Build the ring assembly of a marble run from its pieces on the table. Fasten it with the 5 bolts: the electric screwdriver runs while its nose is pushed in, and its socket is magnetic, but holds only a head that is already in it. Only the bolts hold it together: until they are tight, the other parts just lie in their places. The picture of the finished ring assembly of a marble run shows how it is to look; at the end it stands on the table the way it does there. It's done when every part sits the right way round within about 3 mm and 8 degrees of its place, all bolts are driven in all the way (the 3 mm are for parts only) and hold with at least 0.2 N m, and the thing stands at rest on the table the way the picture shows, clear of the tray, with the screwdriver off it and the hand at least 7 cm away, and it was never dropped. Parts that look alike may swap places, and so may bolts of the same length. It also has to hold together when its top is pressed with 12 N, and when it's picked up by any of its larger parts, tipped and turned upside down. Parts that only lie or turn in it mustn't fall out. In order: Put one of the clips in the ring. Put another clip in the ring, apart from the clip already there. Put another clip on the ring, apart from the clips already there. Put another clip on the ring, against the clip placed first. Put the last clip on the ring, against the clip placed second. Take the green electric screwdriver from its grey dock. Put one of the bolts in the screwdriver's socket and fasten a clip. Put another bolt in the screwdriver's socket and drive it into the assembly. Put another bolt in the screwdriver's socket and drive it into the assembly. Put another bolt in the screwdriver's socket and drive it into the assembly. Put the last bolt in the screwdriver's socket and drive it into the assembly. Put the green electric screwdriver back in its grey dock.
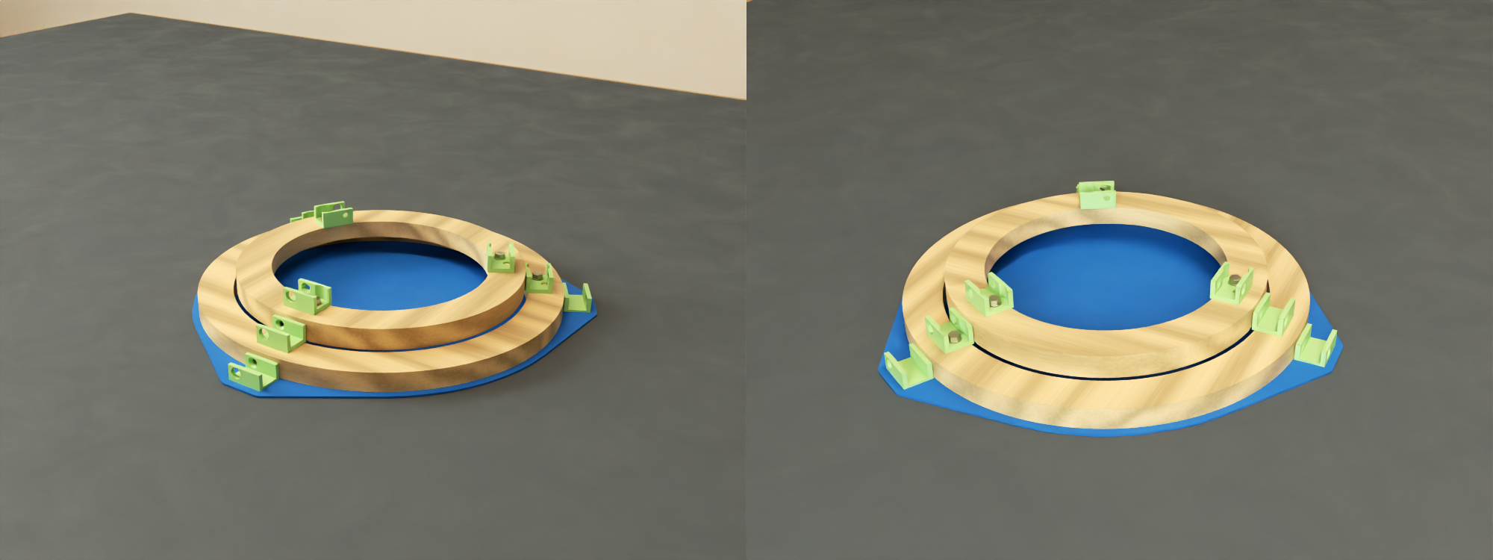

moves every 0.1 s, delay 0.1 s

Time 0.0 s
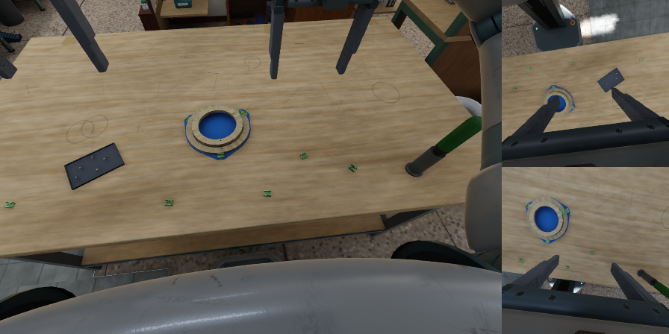C560 R530572348500600500599500512128e605542342 L425555326500600500401500488128e358526294

R501499499 L501499499
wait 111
R500500499 L500500499
hold
hold
Re502498500 Le498496500
hold
Re503494499 Le496492499
hold
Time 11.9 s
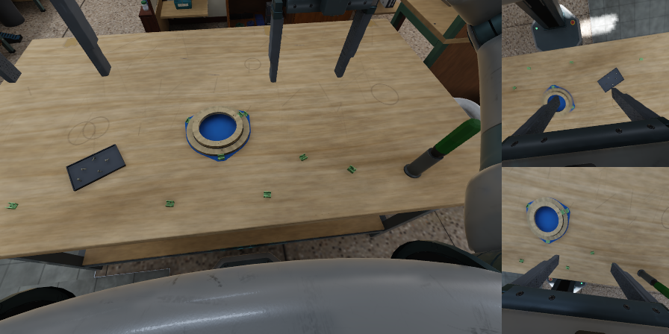C560 R530575348500600500599500511128e606544342 L425558326500600500401500488128e357528293

Re504492499 Le496490499
Le495490499
R500500499 Le495488499
L501500498e495488499
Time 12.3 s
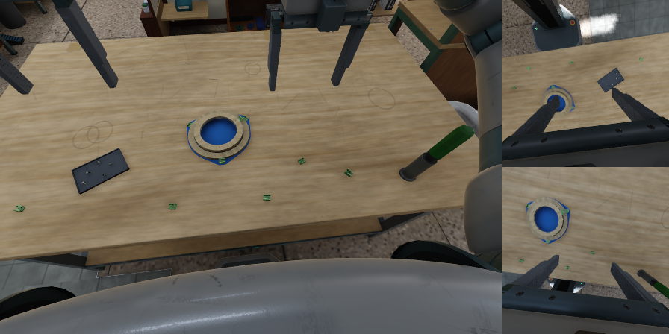C560 R530582348500600500599500511128e607548342 L425565326500600500401500488128e356531293

Le495488499
Le495488499
Le496488499
Le496488499
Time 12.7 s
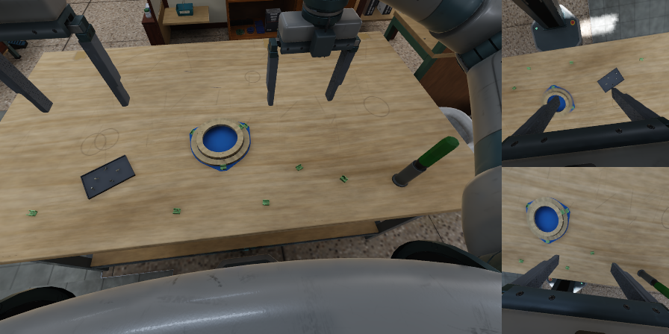C560 R530592348500600500599500512128e609554341 L425575326499600500401499488128e354537292

Le497488499
R501499499 Le497488498
hold
Re502493496 Le498489498
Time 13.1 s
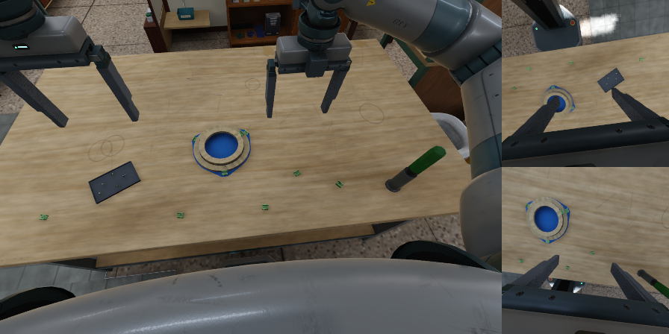C560 R530601348500600500599500511128e610560340 L425584326500600500401500488128e353542291

hold
Re502491496 L501497499e498488499
hold
R500497499e501492496 Le499491500
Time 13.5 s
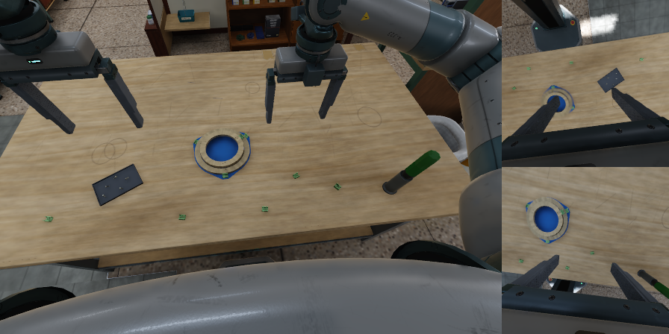C560 R530607348500600500599500511128e610563339 L426589326500600500401500488128e352544290

hold
hold
hold
R501499499
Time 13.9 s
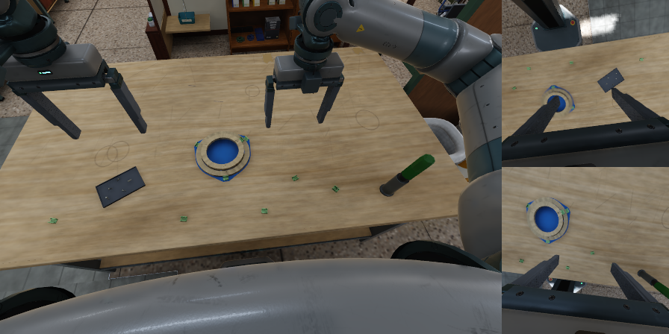C560 R530609348500600500599500512128e611564339 L426592326500600500401500488128e352545290

hold
hold
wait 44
R500499499500500500460 L500499499500500500460
R501501498500500500460 L501501498500500500460
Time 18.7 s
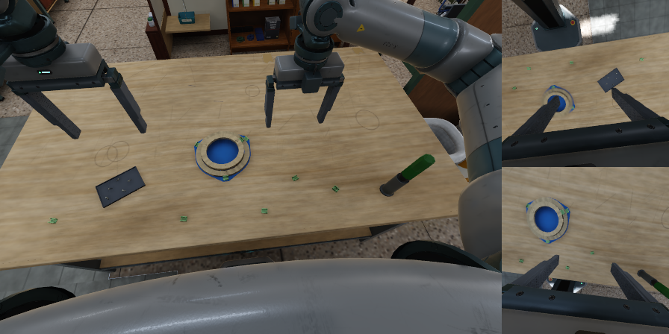C560 R530609348500600500599500511107e611564339 L425592326500600500401500488095e352545290

R502504498500499500460e503498499 L501505496500500500460
R504513497500497500460e507496497 L503514492500501500460
R505522496500495500461 L505523489500502500464
R507534493500493500500 L507534484500503500500
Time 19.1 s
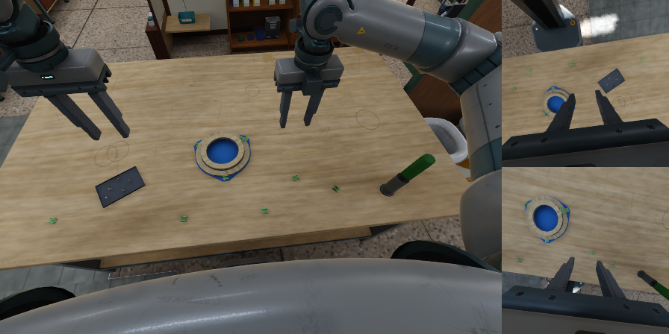C560 R530612348500600500599500514044e612563338 L426595324500600500401500489044e352547289

R509546489500490501500e513522488 L509543480500503500500
R512554487500489500500 L509551477500504500500
R514559487500488501500 L509555474501504500500
R515560488500487500500 L509557474501504500500e498531493
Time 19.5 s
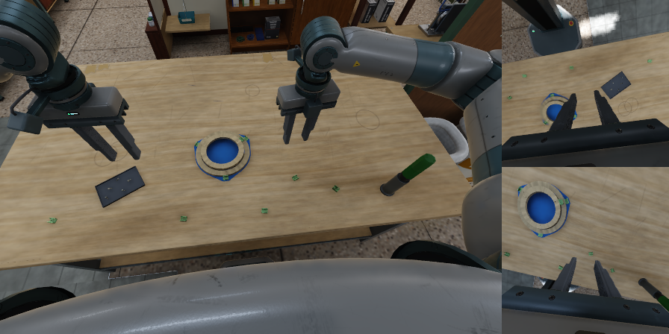C560 R534629345500600500597500526044e617571334 L429611317499600500400499493044e351555288

R518560489501487500500 L509558475500504500500
R517559489501487500500 L510558477500505500500
R517558490501488501500 L511558477500505500500
R514553491500489501500 L512557476500504500500
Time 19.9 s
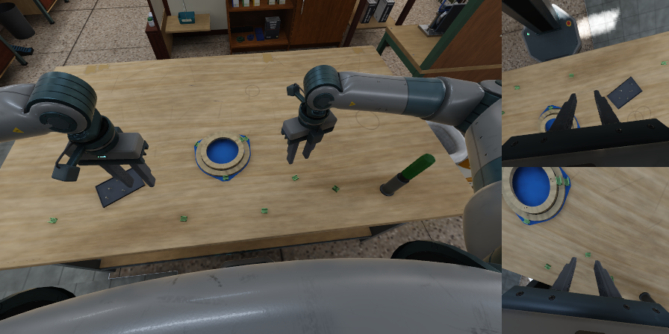C560 R539649342500600500592500540044e623581327 L432631310499600500400499498044e351567286

R513546492500491500500e509524481 L512555476500504499500
R510535493500493500500 L511550478500504499500
R507524494501495500500 L509543481501504499500
R505513496501497500500 L506533486
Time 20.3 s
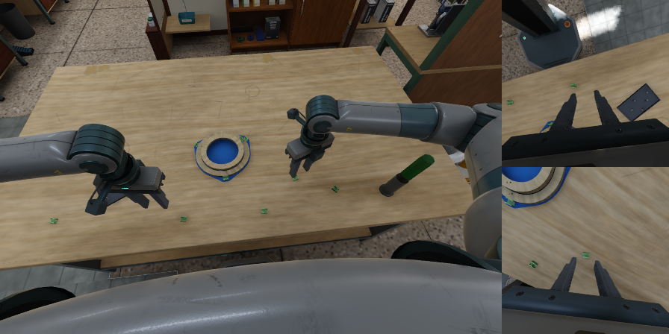C560 R543664339500600500588500548044e625588321 L436651302500600500400500503044e353579284

L504522490
L502513495
L501506497
hold
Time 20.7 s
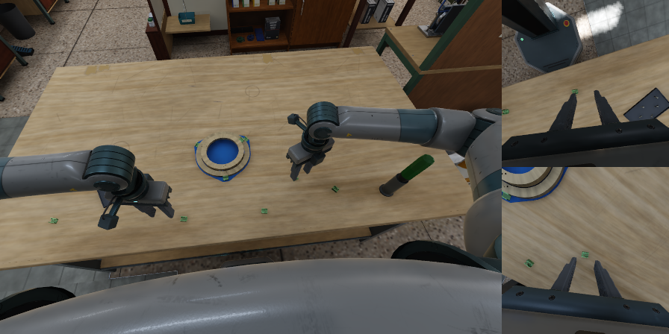C560 R543665339500600500587500549044e626589321 L436656300500600500400500504044e354583283

hold
hold
hold
hold
hold
hold
hold
hold
hold
R500500499
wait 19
R500500499500500500497
R500503498
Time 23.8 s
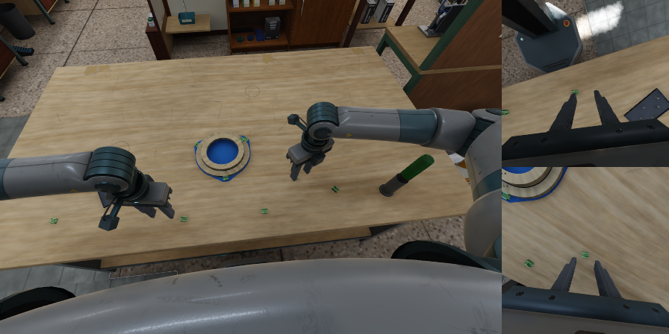C560 R543665339500600500587500549042e626589321 L436656300500600500400500504044e354584283

R500509498500500500497
R499516498
R499522499500500500497
R499523499
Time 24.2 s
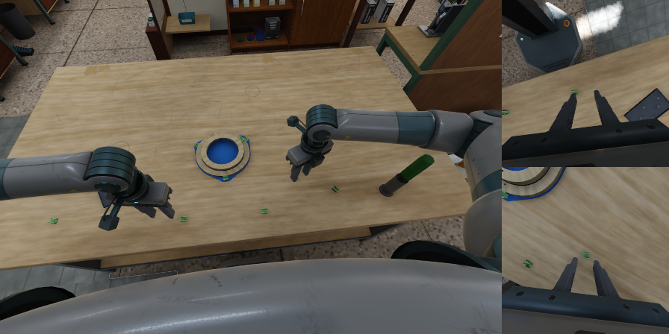C560 R543670339500600500587500549036e625591320 L436656300500600500400500504044e354584283

R499521498500500500497
R500515498
R500510498501500500497
R500505498
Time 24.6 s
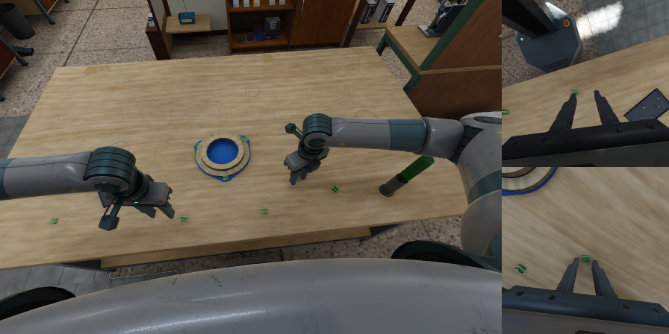C560 R543675339500600500587500549030e624594319 L436656300500600500400500504044e354584283

hold
hold
R500499499500500500497
hold
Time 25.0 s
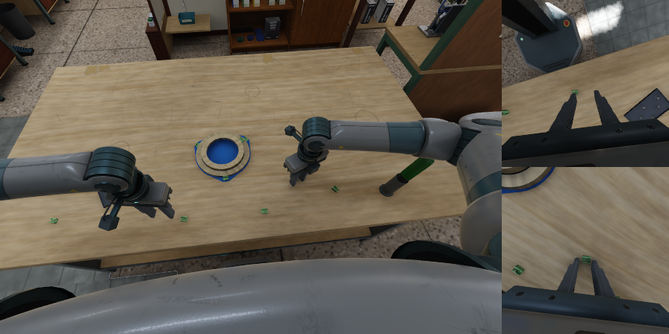C560 R543676338500600501587500549027e624594319 L436656300500600500400500504044e354584283

R500499499500500500497
hold
R500499499500500500497
hold
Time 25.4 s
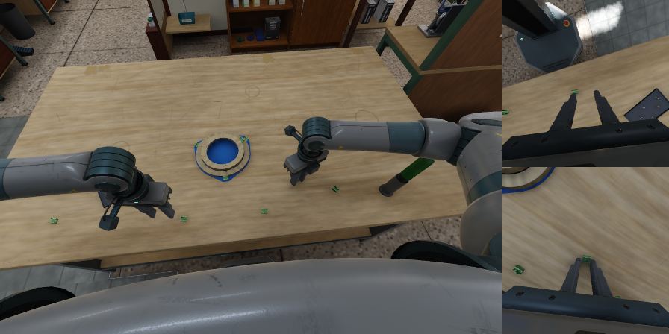C560 R543676338500600500587500549021e624594319 L436656300500600500400500504044e354584283

R500499499500500500497
hold
R500500500500500500497
hold
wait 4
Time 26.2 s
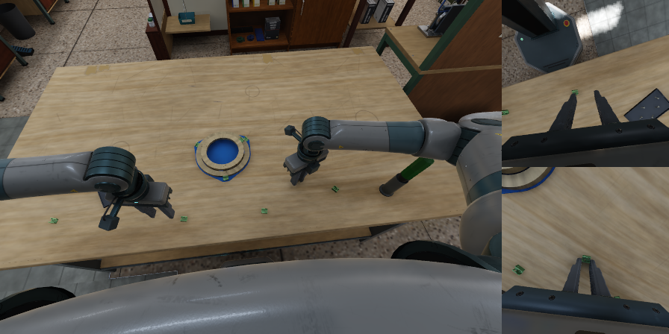C560 R543676339500600500587500549019e624594319 L436656300500600500400500504044e354584283

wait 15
R500499499500500500490
R501497499500500500490
R501494499500500500490
R501487500
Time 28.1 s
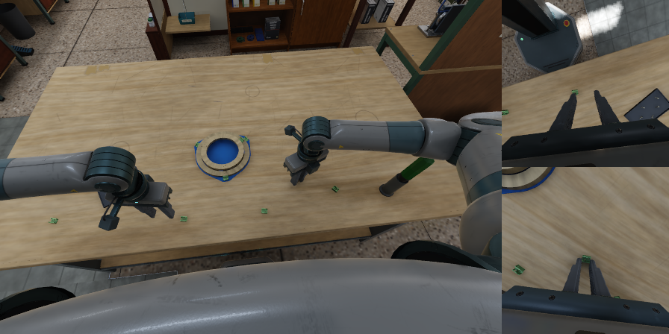C560 R543675338500600500587500549019e624594319 L436656300500600500400500504044e354584283

R499480499
R495474499
R489471499500501500500
R478473501500503500500
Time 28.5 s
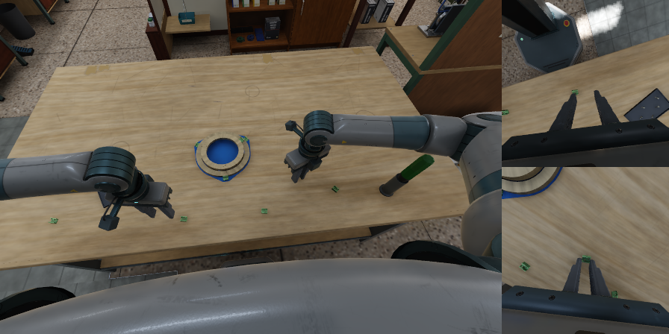C560 R541667339500600501588500548019e624591321 L436656300500600500400500504044e354584283

R468477501500505500500
R456486502500507500500
R446493502500508500500
R441497501500509500500
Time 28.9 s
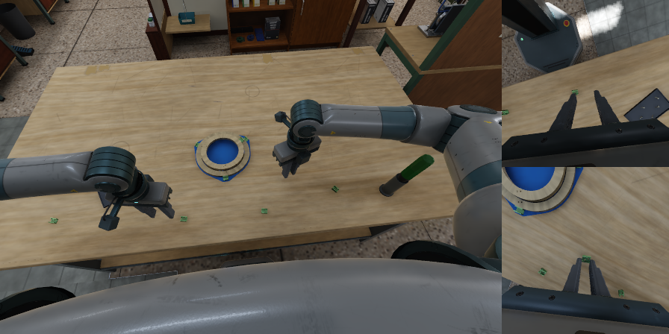C560 R526663339500600500591500541019e613593328 L436656300500600500400500504044e354584283

R438497501500509501500
R436497501501509501500
R434497500501509501500
R434499500501509500500
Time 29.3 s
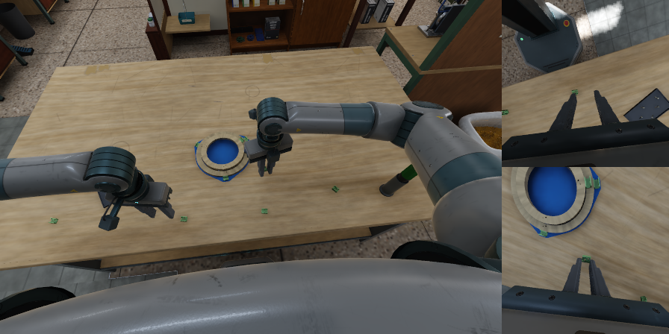C560 R508662340500600500594500533019e593597336 L436656300500600500400500504044e354584283

R434501501500509500500
R436504503500509500500
R438505504501509501500
R446507503501508501500
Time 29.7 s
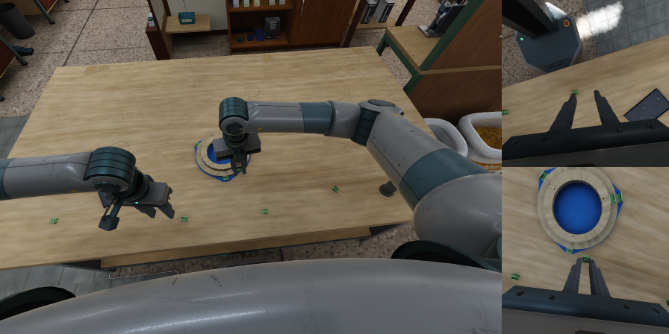C560 R486664341501600500597500523019e571600339 L437656300500600500400500504044e354584283

R454509502501507501500e456510498
R467510501501505501500
R477510500
R488509499
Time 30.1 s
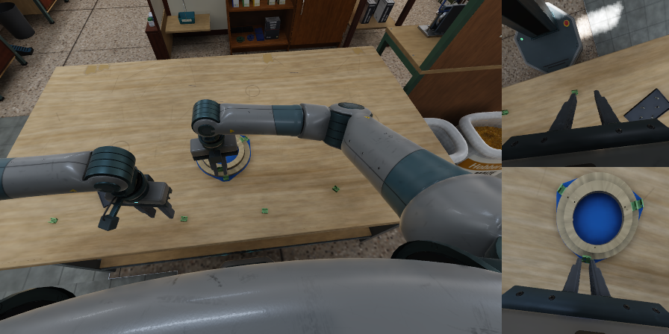C560 R473667341500600500599500516019e558602338 L437655300500600500400500504044e354583283

R495507498500501501500
hold
R501501499
hold
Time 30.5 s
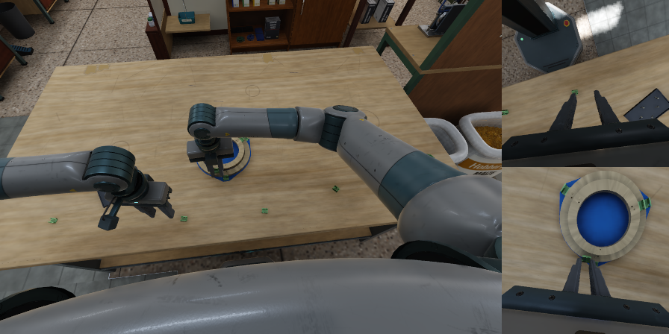C560 R472668341499600500599501515019e557603338 L437655300500600500400500504044e354583283

hold
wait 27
R506499501500498500500
R511499502500497500500
R515500503
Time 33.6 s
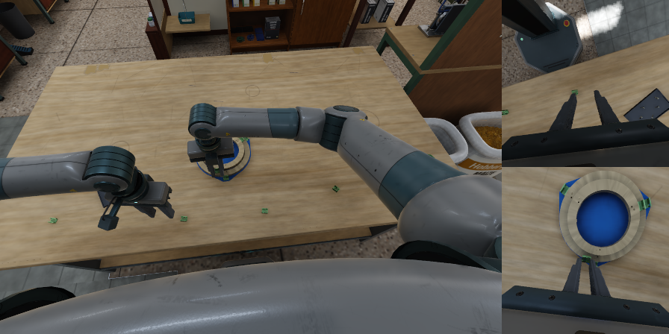C560 R473668342499600500599501517019e558603338 L437655300500600500400500504044e354583283

R516502503
R514503502
R512505501
R507504501
